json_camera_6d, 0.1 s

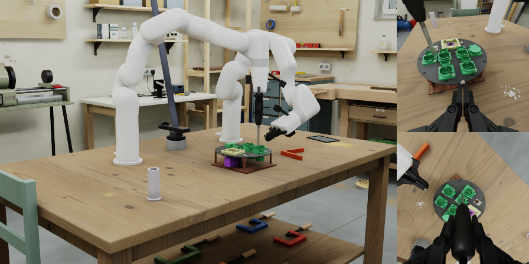R 245 -113 1915, 1 99 17, -15 17 -98, 31. L 314 17 2073, -79 51 -35, -49 -16 86, 2. Camera 498, 0 -98 -18
{"right": {"position": [0.245, -0.113, 1.915], "rotation": [0.989, 0.015, -0.147, -0.147, 0.166, -0.975], "gripper": 0.031}, "left": {"position": [0.314, 0.017, 2.073], "rotation": [-0.377, -0.847, -0.375, -0.488, -0.163, 0.857], "gripper": 0.002}}

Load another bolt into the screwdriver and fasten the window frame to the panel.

{"right": {"position": [0.247, -0.123, 1.921], "rotation": [0.981, 0.024, -0.194, -0.196, 0.165, -0.967], "gripper": 0.000}, "left": {"position": [0.314, 0.017, 2.073], "rotation": [-0.377, -0.847, -0.375, -0.488, -0.162, 0.858], "gripper": 0.000}}
